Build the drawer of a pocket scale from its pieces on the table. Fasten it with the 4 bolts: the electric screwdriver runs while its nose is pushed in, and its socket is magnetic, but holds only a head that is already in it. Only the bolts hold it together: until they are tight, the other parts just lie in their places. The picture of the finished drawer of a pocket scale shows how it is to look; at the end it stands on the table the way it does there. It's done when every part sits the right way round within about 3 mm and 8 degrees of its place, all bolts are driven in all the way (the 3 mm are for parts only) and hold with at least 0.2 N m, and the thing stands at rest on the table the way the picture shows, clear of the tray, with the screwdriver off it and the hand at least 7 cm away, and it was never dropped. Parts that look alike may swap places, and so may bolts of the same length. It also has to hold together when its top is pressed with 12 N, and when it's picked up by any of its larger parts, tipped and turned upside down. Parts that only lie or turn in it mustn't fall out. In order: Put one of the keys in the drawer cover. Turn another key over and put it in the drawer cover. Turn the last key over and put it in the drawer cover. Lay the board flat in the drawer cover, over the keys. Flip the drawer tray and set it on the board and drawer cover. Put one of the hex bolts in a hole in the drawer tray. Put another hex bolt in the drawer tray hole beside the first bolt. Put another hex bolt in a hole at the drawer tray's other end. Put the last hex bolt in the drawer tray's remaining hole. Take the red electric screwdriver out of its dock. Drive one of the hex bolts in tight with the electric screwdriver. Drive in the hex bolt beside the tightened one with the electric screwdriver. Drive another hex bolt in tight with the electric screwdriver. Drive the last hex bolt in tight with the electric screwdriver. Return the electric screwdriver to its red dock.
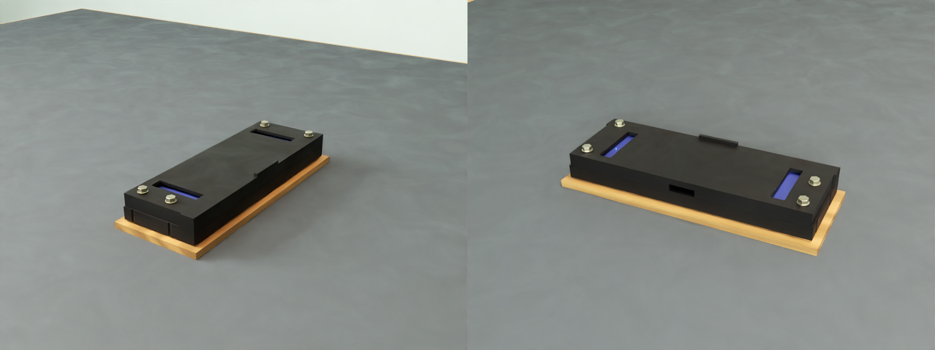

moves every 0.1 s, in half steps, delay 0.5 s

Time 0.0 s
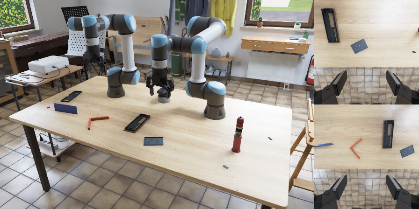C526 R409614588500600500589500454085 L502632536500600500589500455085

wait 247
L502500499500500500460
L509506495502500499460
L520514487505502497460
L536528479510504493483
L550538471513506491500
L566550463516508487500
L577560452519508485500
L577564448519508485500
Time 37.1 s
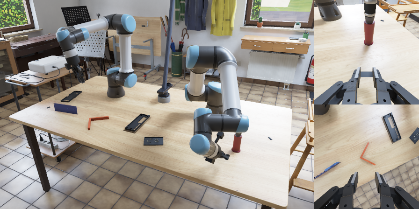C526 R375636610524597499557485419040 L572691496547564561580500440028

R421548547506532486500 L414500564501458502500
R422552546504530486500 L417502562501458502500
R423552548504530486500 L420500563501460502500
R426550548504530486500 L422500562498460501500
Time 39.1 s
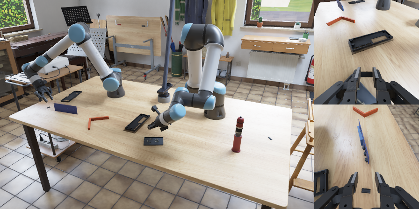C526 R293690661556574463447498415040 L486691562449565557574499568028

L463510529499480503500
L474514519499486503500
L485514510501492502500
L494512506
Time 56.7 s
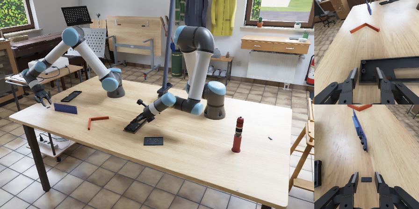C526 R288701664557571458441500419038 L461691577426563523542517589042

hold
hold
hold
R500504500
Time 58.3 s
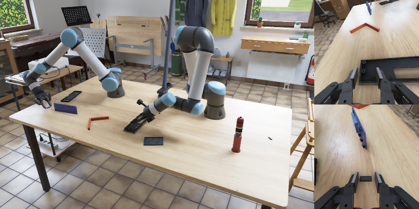C526 R288704663557571458441500419038 L461691577426563523542517589042

hold
hold
R500498500
R500496500500500500483
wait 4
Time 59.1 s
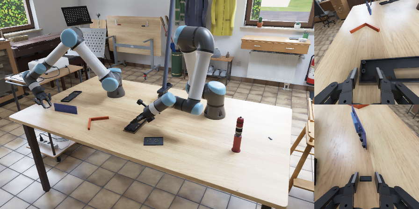C526 R288704663557571458441500419038 L461691577426563523542517589042

R500500500500500500495
hold
hold
hold
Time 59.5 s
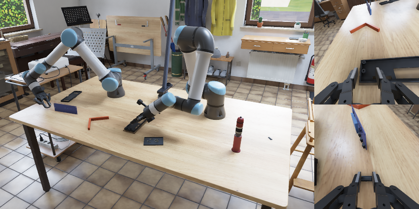C526 R288703663557571458441500419026 L461691577426563523542517589042

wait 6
R497500499500502500500
R494498497500504500500
R486498496500510500500
R480500492500514500500
R475502491500518500500
R470500491500522500500
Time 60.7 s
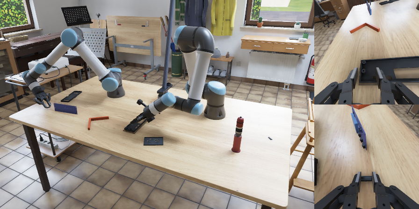C526 R287703663557571458441500420025 L461691577426563523542517589042

R466498491500526500500
R468498490500526500500
R470500491498522501500
R473502492498516501500
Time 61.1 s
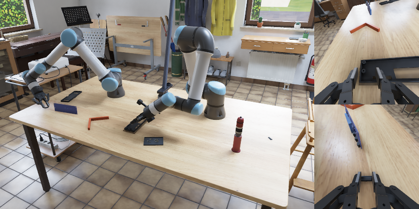C526 R283703662553571453433500426025 L461691577426563523542517589042

R481504494500512500500
R489504497501508502500
hold
R497502499498502501515
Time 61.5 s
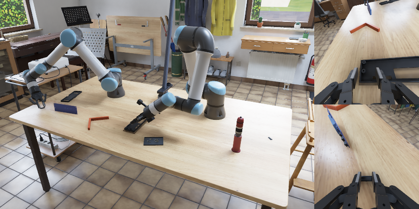C526 R276703660544571444421500439025 L461691577426563523542517589042

R499502498500502500500
R500502500
hold
hold
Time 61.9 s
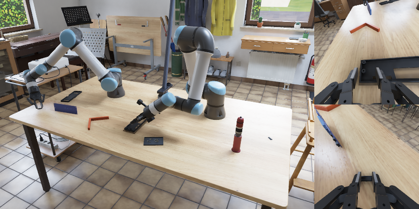C526 R274703659540571442417500444025 L461691577426563523542517589042

R502496499
R502492499497500499500
R500488500494500497500
R499486503490500494500
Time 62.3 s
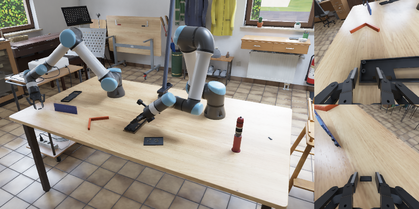C526 R273704659540571442417501444041 L461691577426563523542517589042

R501484502485500490500
R500484500482500487500
R498488501479500486500
R496492502482500487500
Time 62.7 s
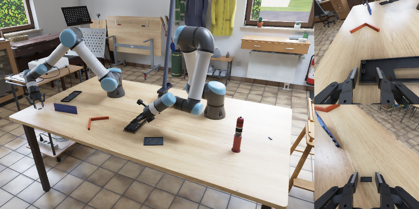C526 R273702659540569440417500444041 L461691577426563523542517589042

R497496504485500490500
R499496503490498494500
hold
R500500500499500498500
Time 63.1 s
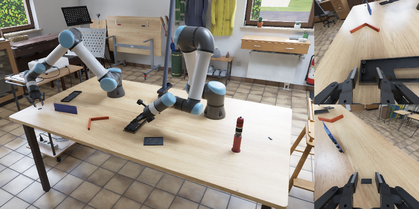C526 R274699659545560433417500444041 L461691577426563523542517589042

hold
hold
hold
hold
